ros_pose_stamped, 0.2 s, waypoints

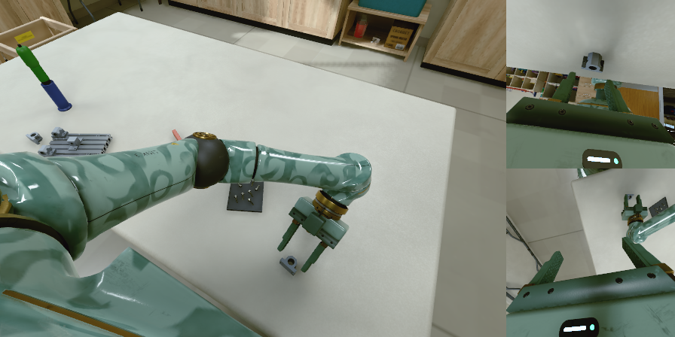R 369 -183 467, 1 0 -100, 0 100 0, 110. L 337 52 56, -69 16 -70, -23 -97 0, 54. Base. Camera 133 37 602, 53 31 -79, 50 -87 0
right_pose: {position: {x: 0.3691, y: -0.1828, z: 0.4674}, orientation: {x: -0.001, y: 1.000, z: 0.002, w: 0.004}}
right_gripper: {position: 0.1100}
left_pose: {position: {x: 0.3366, y: 0.0517, z: 0.0557}, orientation: {x: -0.916, y: 0.105, z: 0.384, w: 0.044}}
left_gripper: {position: 0.0542}
base: {forward: 0.0000, left: 0.0000, turn_left: 0.000}

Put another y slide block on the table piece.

right_pose: {position: {x: 0.3690, y: -0.1827, z: 0.4674}, orientation: {x: -0.001, y: 1.000, z: 0.001, w: 0.003}}
left_pose: {position: {x: 0.3340, y: 0.0528, z: 0.0332}, orientation: {x: -0.919, y: 0.101, z: 0.379, w: 0.044}}
base: {forward: -0.0005, left: -0.0003, turn_left: 0.001}
